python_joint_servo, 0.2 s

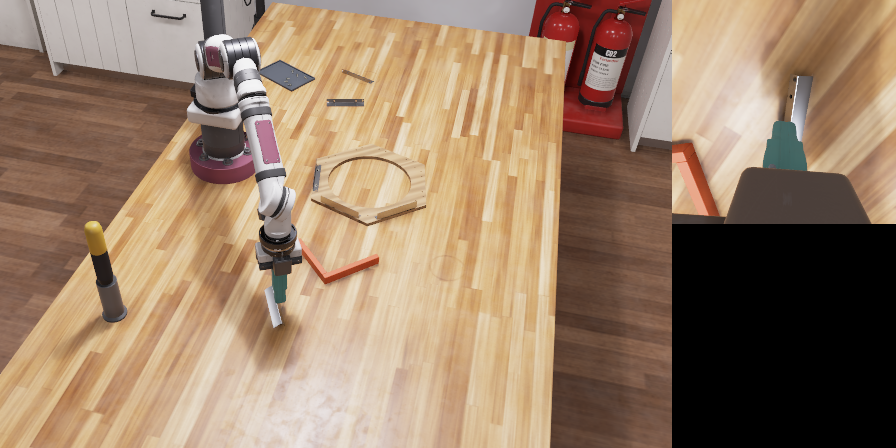R joints 57 56 74 -16 59 -12, 273 -418 31, -1 0 -100, -86 -50 1, 0. Camera 603 -1361 1107, -17 73 -66, 97 25 2
arm.servo_j([0.990, 0.985, 1.284, -0.276, 1.021, -0.212])
arm.gripper.move(0.000)

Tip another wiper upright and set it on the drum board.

arm.servo_j([0.988, 1.002, 1.283, -0.271, 1.004, -0.170])
